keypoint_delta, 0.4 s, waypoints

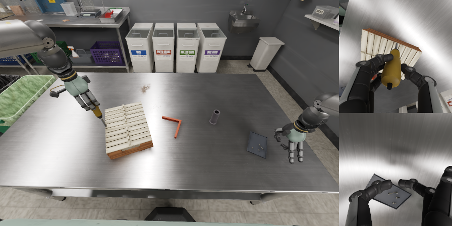R 595 648 351, 0 100 0, 17 0 -99, 11, tips 0 -16 129, 23 103 129, 0 13 130, -23 101 131. L -368 444 450, 14 99 1, -56 7 82, 30, tips 0 19 143, 23 -14 144, 0 -29 146, -23 -14 144. Base. Camera 697, 0 75 66, 100 0 0

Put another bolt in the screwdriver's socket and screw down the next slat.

R451495502476501490523501510t500500500i500499500m500500500r500502498 L500503499508499489491502513t500473486i500507498m500532489r500504498 B500500500
